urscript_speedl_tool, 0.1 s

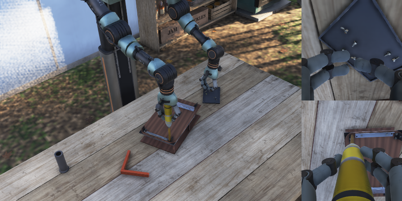R -1 1031 1148, 1 100 1, -86 0 50, 24, tips 0 -21 145, 12 20 146, -12 19 147. L 229 1224 1580, -17 98 -8, 59 4 -81, 6, tips 0 12 129, 12 -11 131, -12 -11 130. Base. Camera 2012, -5 63 78, 100 8 0

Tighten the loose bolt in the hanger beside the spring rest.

speedl(in_tool([-0.001, 0.002, 0.011, 0.00, 0.00, 0.00]), a=5) # right
rq_move(236) # right
set_thumb([0.000, 0.000, 0.000]) # right
set_index([0.000, 0.000, 0.000]) # right
set_middle([0.000, 0.000, 0.000]) # right
speedl(in_tool([0.000, 0.000, 0.000, 0.00, 0.00, 0.00]), a=5) # left
rq_move(243) # left
set_thumb([0.000, 0.000, 0.000]) # left
set_index([0.000, 0.000, 0.000]) # left
set_middle([0.000, 0.000, 0.000]) # left
set_base([0.000, 0.000, 0.00])
